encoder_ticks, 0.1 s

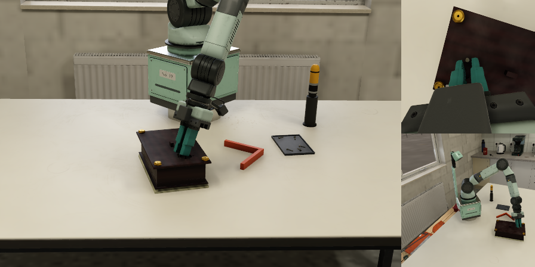R joints 15 55 -33 109 37 10 26, 341 -412 96, -3 -40 -92, -100 7 0, 14. Camera 1315 -1418 710, -62 69 -38, 74 68 2
2219,2679,1674,3290,2465,2165,2346,14

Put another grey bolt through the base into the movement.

2200,2658,1659,3299,2455,2187,2345,17
